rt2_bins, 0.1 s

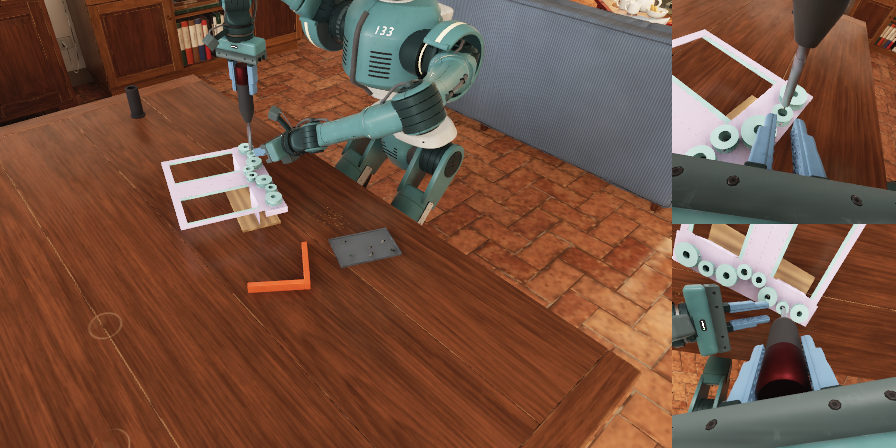R 416 -111 1028, 0 0 -100, 39 -92 0, 38. L 408 -69 868, 15 -85 -50, -98 -18 0, 18. Base. Camera 1015 897 1554, -52 -57 -64, -75 66 2

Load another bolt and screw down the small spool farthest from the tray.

0 128 129 126 128 128 128 191 129 123 127 128 128 128 214 128 128 128
